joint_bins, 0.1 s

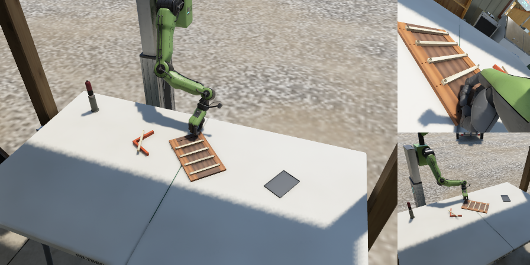R joints 2 36 77 -91 106, 359 -529 15, 0 -1 -100, -37 -93 1, 0, tips 13 39 105, 23 51 107, 7 45 76, -10 41 67. Torso joints 764. Base. Camera 821 -1827 1197, -25 72 -65, 95 32 -1

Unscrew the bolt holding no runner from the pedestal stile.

128 128 128 128 128 0 126 126 128 130 130 128 128 128 128 128 128 128 128 128 128 128
